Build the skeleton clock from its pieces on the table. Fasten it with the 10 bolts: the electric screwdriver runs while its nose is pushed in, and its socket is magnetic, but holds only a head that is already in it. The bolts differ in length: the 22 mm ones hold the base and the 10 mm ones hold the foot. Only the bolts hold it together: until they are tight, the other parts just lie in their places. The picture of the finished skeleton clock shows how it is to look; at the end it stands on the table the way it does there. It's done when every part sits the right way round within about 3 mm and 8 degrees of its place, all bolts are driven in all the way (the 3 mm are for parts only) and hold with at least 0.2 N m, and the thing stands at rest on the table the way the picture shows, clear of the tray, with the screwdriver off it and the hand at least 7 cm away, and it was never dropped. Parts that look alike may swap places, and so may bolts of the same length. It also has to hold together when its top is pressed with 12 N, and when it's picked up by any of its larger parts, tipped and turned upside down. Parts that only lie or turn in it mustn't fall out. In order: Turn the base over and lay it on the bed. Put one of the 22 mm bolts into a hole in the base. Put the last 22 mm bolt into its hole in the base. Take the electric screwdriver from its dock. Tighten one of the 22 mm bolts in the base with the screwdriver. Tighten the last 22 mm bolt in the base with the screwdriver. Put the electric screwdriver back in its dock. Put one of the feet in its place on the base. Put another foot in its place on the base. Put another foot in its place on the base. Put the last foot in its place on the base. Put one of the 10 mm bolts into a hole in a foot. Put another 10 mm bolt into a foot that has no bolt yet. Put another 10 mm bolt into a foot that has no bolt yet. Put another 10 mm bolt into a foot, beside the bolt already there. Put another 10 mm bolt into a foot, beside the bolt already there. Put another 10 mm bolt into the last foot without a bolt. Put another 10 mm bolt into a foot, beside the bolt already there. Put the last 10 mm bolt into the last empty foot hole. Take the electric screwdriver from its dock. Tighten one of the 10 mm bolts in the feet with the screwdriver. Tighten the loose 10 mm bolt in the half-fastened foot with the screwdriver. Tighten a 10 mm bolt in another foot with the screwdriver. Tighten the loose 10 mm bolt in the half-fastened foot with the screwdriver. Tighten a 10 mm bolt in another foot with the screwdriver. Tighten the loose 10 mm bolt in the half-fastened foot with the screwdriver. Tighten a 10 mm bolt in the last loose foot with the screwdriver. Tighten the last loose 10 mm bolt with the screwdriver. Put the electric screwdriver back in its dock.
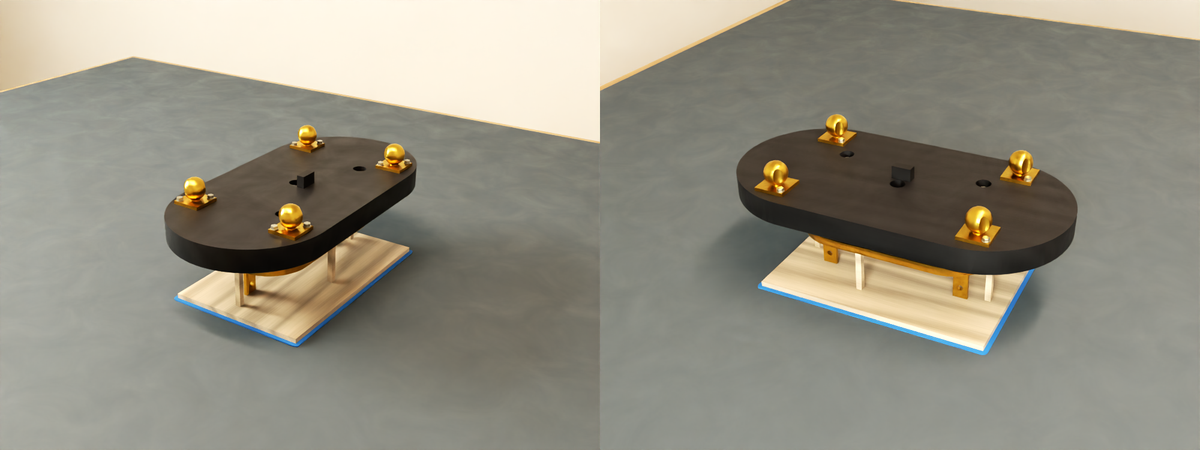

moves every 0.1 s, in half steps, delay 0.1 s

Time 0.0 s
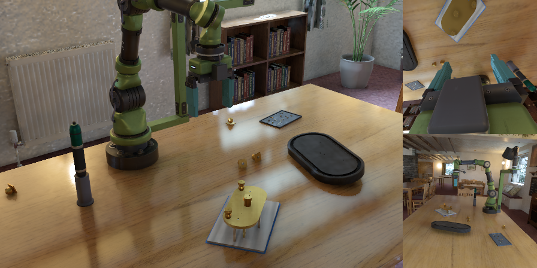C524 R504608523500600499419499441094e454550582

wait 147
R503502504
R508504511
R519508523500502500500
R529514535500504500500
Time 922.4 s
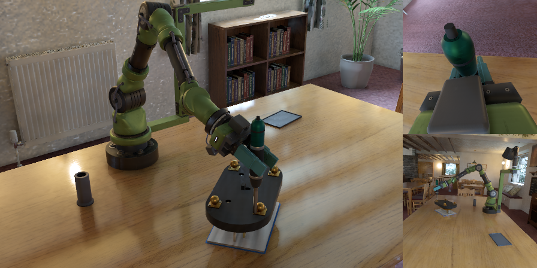C524 R534622473569546443436500423035e469559569

R500506500
hold
R502506500
hold
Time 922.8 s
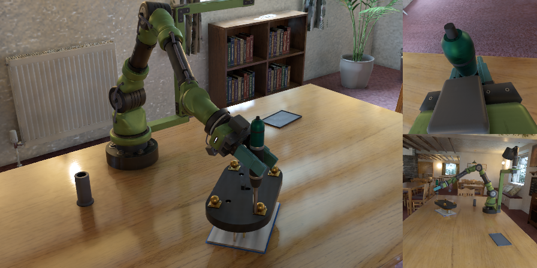C524 R534622473569545443436500423035e469559569

hold
R500506498
R500508498
hold
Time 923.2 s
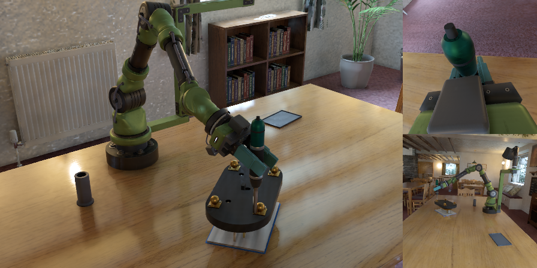C524 R534622473569545443436500423035e469559569

hold
hold
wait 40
R500506500
R500504500
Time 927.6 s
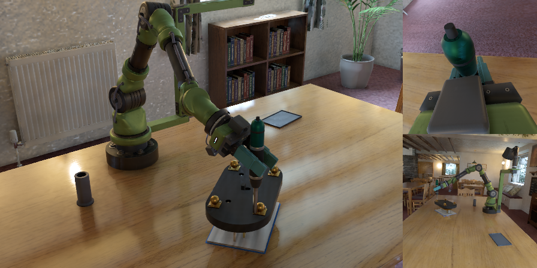C524 R534622473569545443436500423035e469559569

R502502498
R502498498
R500492500
R502480500
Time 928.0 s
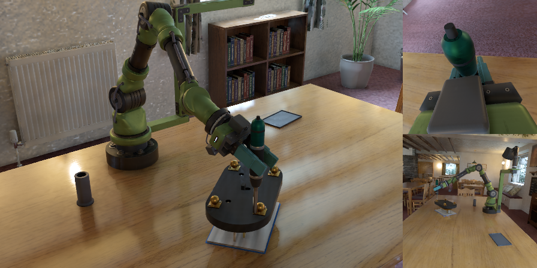C524 R534622473569546443436500423035e469559569

R506466501
R511458506
R518468509
R520480510
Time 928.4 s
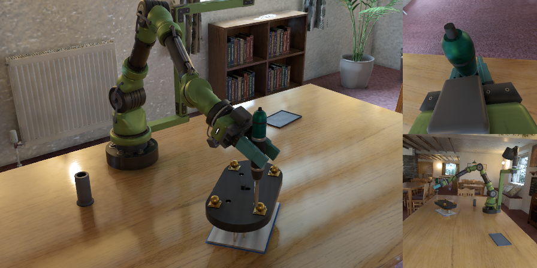C524 R535616474568546443436500423035e468558571

R520492510
R518506509
R514516508
R507520505
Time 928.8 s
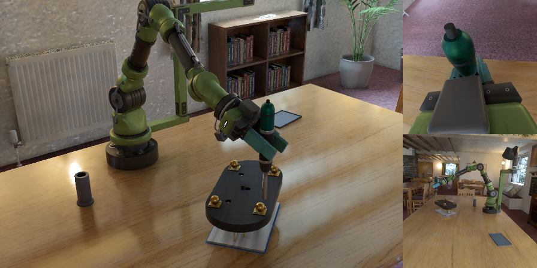C524 R540614476569545443436500423035e468557572

R503516504
R500510502
R500506500
hold
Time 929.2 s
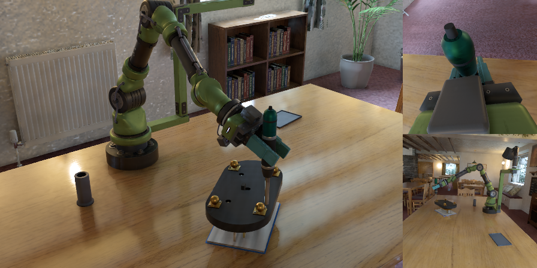C524 R541618477569545443436500423035e470558572

R498500500
hold
hold
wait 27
R498500502498500498500
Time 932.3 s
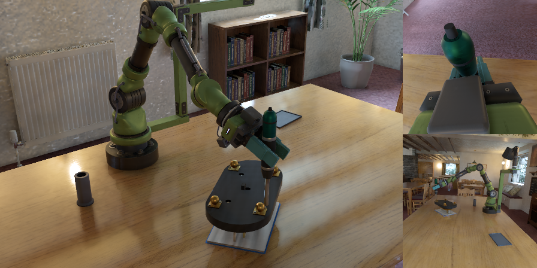C524 R541618477569545443436500423035e470558572

R497500505496500499500
R495500507496500499500
R496498509493500497500
R496500509493500495500
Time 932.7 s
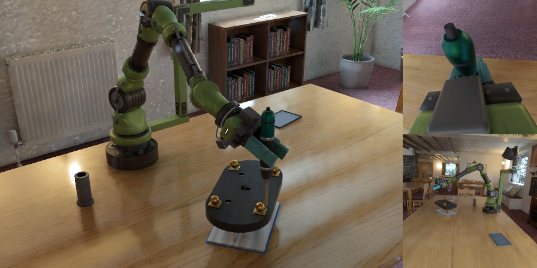C524 R540619478569543442436498423035e470558572

R496498509493500495500
R494498509493500497500
R494498509493500497500
R495500505493500497500
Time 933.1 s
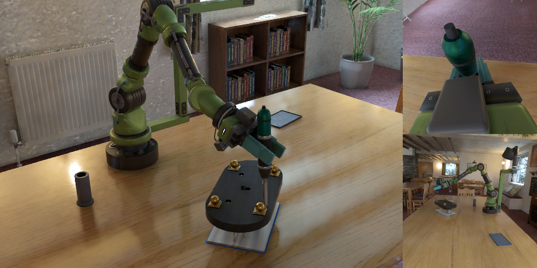C524 R539619480570537440436496423035e470557575

R497502505
R498504502
R500504500
R503506493507500503500
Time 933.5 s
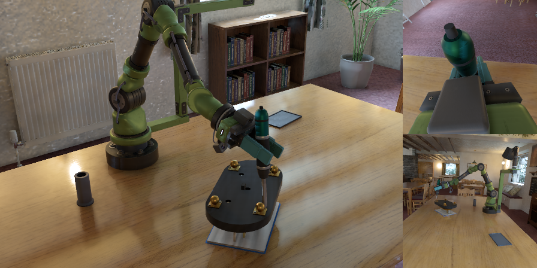C524 R538619481571535439436495423035e470557575

R506506489511500504500
R508506486511500504500
R508506488509500504500
hold
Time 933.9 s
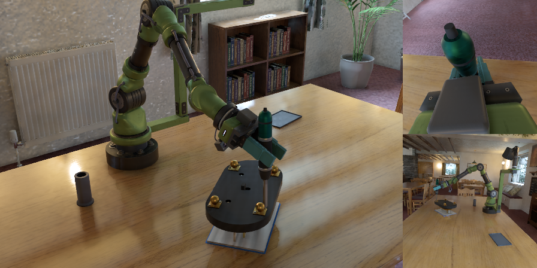C524 R540619478570541441436498423035e470558573

hold
R500506500
R500508500
hold
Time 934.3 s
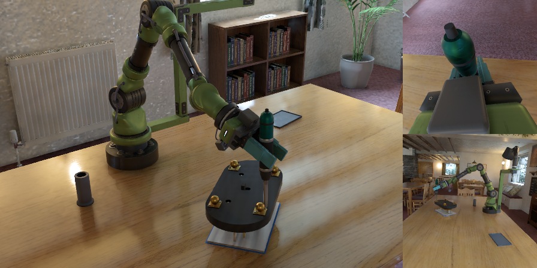C524 R540620478569542442436499423035e470558572

R500508500
R500510500
R500512500
R500512502
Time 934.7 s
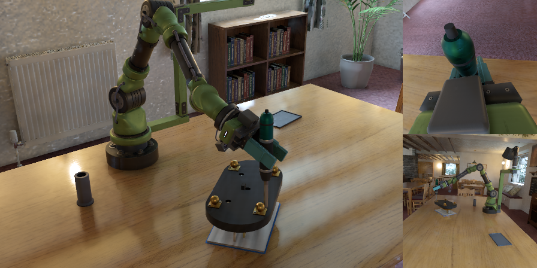C524 R540620478570542442436499423035e470558572

R500512502
hold
R502510500
hold
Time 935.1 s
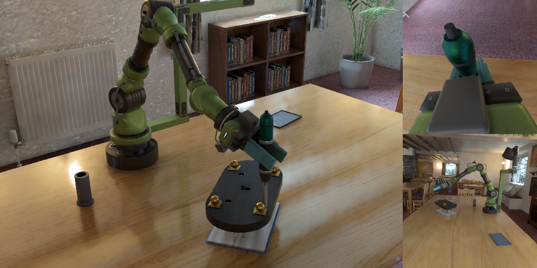C524 R540621478569542442436499423035e470558572

hold
hold
hold
hold
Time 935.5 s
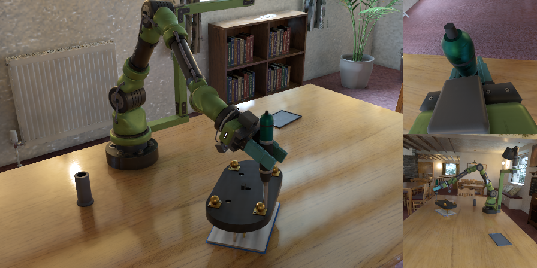C524 R540621478569542442436498423035e471558572

hold
hold
hold
hold
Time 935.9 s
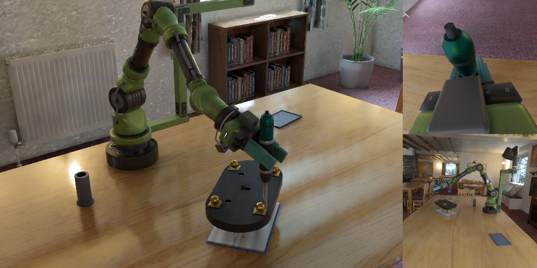C524 R540621478570542442436498423035e471558572

R500510500
hold
hold
hold
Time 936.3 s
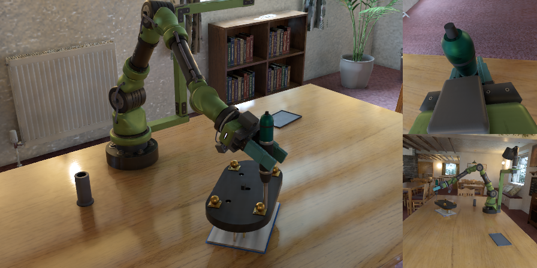C524 R540621478570542442436499423035e471559572

R500510502
hold
hold
hold
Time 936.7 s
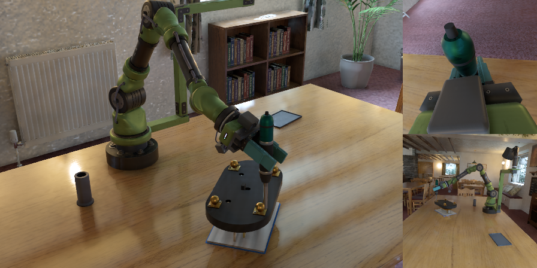C524 R540621478570542442436499423035e471559572

R500510500
hold
hold
hold
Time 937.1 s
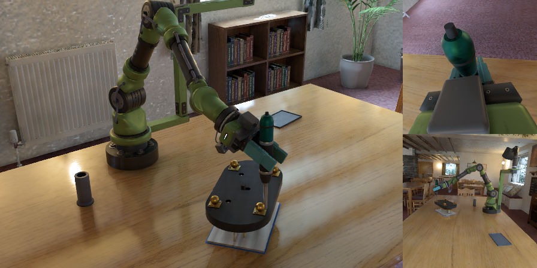C524 R540621477570542442436499423035e471559572

hold
hold
hold
R500508500502500502500
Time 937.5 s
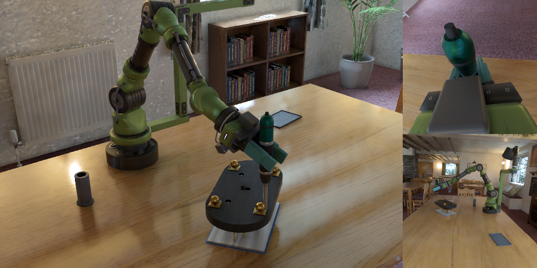C524 R540621477570542442436499423035e471559572

R502508500
hold
R502508500502500502500
hold
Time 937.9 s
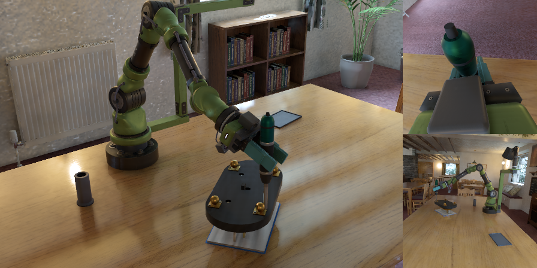C524 R540621477569543442436499423035e471559572

R500508500
R500508498
R500508498502500502500
hold
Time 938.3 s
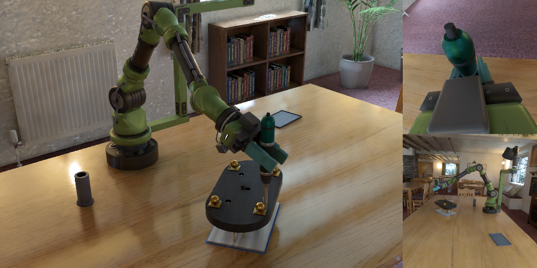C524 R540621477569544443436500423035e471559571

R500508498502500502500
R502508498
hold
hold
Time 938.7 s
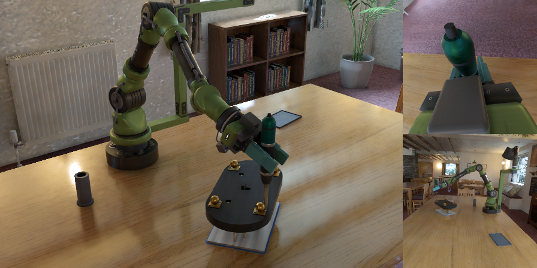C524 R541622476569545443436500423035e471559571

hold
hold
hold
hold
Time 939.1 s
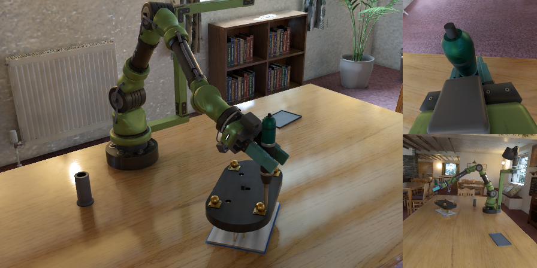C524 R541622476569545443436500423035e471559571

hold
R500508500
hold
hold
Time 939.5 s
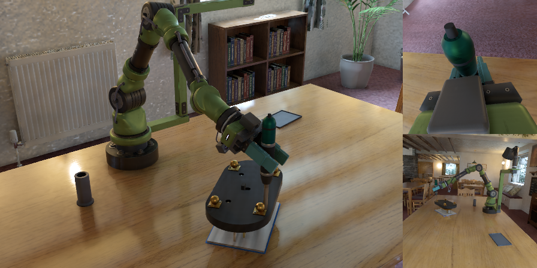C524 R541622476569545444437500422035e471559570

hold
hold
hold
hold
R500508500
hold
hold
hold
R500508500
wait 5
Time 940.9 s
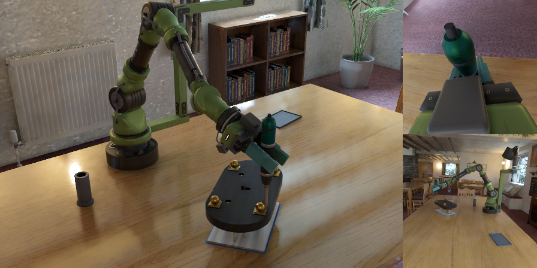C524 R541622476569545443436500423035e471559570

hold
hold
hold
hold
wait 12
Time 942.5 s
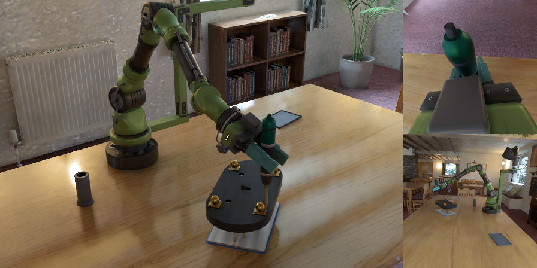C524 R541622476569545443436500423035e471559570

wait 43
R500506500
R500504500
R502498502
R502490502
R506486511502498500500
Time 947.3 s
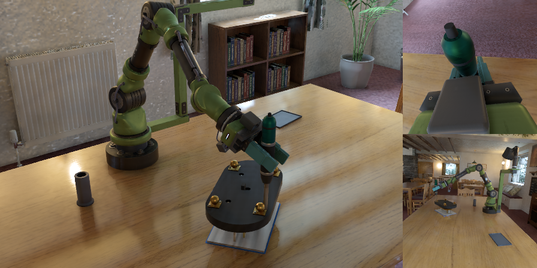C524 R541621477569545443436500423035e471559571

R511476526502494500500
R518478550502490500500
R520482563500488500500
R525488579500484500500
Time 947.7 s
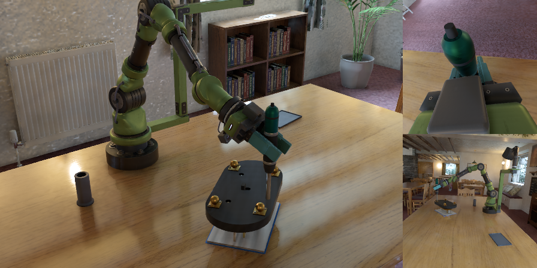C524 R543618484572546447440500420035e468557574

R530490592500480500500
R534492601500478500500
R534494601500478502500
R532496594500478502500
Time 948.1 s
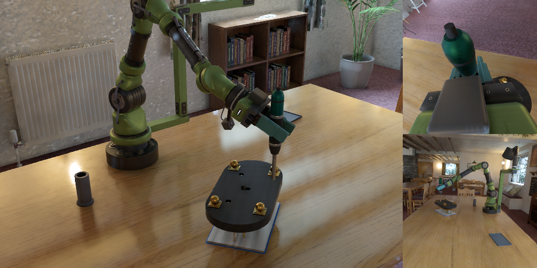C524 R550616505579546458453500412035e463553581

R528498580500482500500
R522502563500486500500
R515506546500490500500
R508510529500492500500
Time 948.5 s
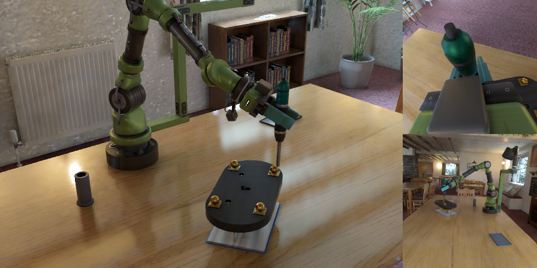C524 R556616521583546468464500407035e460551586

R505512513
R500512502
R500508500
hold
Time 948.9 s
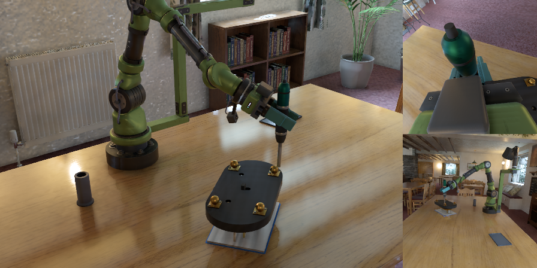C524 R556618523584546470467500406035e460551586

hold
hold
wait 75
R498500502498500498500
R497500505496500499500
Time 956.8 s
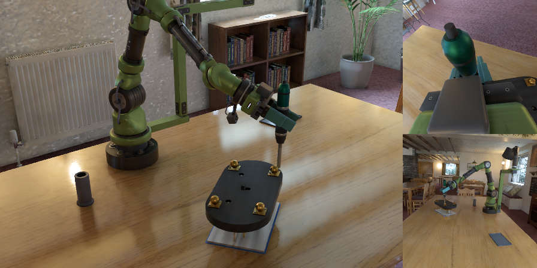C524 R556618523584546470467500406035e461551586

R495500507493500497500
R496500509493500495500
R496500509493500495500
R496500509491500498500
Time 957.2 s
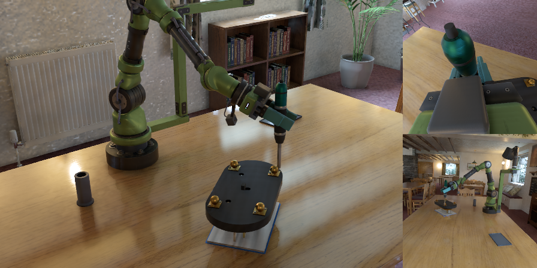C524 R556619525585542468467496406035e460551587

R496500509491500498500
R493500507493500495500
R494498509493500495500
R496500509491500498500
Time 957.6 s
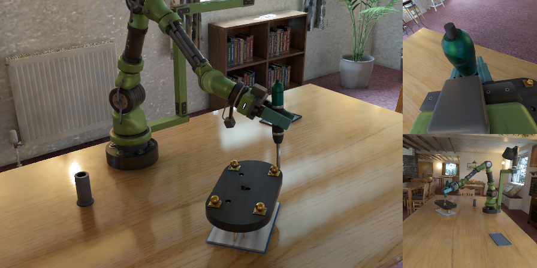C524 R554619527586537466467491406035e459550588

R497502507493500497500
hold
R502504498502500500500
R503506493505500503500
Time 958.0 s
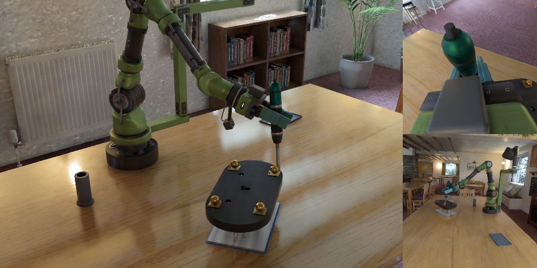C524 R554619528587535464466488407035e459550589

R506506487511500506500
R508506480516500507500
R509506482518498507500
R507506482515500505500
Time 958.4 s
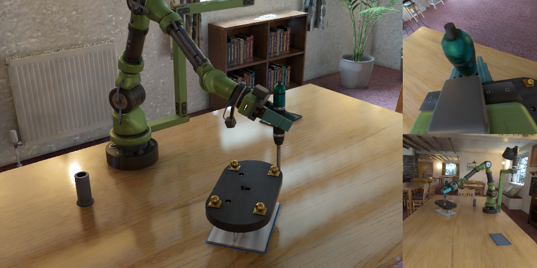C524 R555619525585541468467495406035e460551587

R504506489511500504500
R501504496
R500504500
R500502500
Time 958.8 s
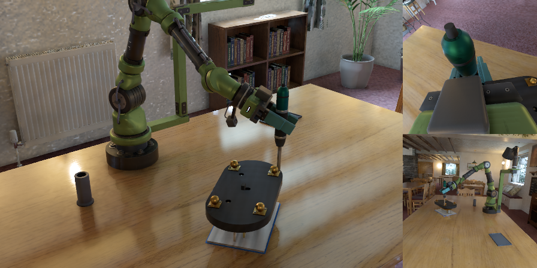C524 R556620523584545471467500406035e461552585

R500504502
hold
R502506500
R502508500
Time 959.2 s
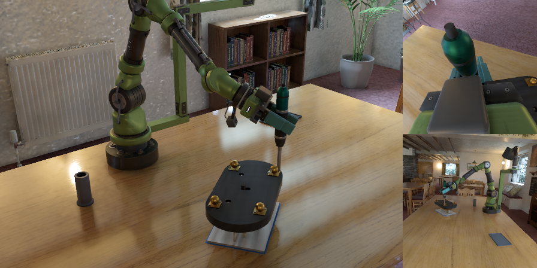C524 R556620523584545471467500406035e461552585

hold
R500508500
hold
hold
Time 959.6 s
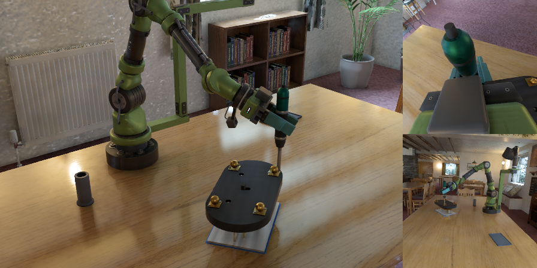C524 R556621523584545471467500406035e462552585

hold
hold
hold
hold
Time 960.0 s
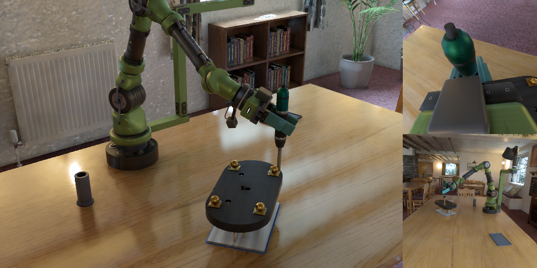C524 R556621523584545471467500406035e462552585

hold
hold
R500506500
hold
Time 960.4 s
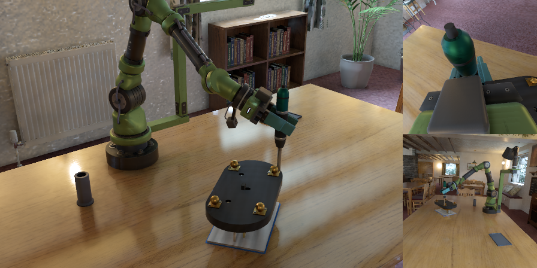C524 R556621523584545471467500406035e462552585

hold
hold
hold
R500508500
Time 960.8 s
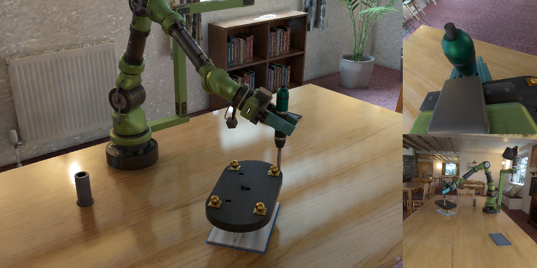C524 R556621523584545471467500406035e462552585

hold
hold
hold
hold
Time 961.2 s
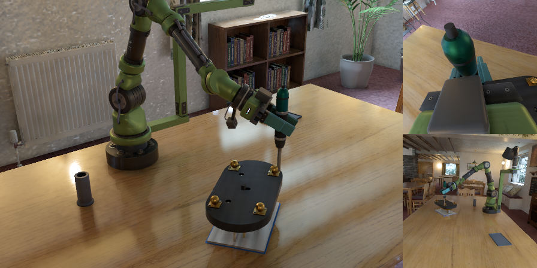C524 R556621523584545471467500406035e462552585

hold
hold
hold
hold
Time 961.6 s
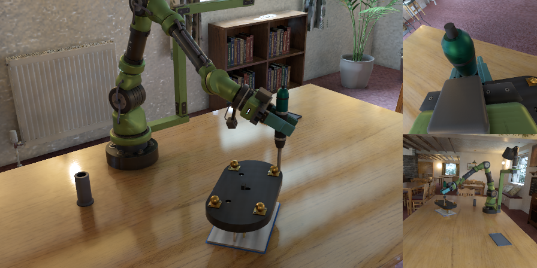C524 R556621523584545471467500406035e462552585

hold
R500506500
hold
hold
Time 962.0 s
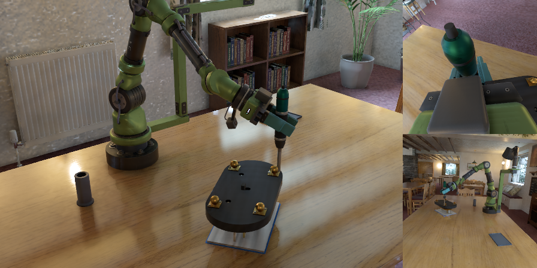C524 R556621523584545471467500406035e462552585

hold
hold
hold
hold
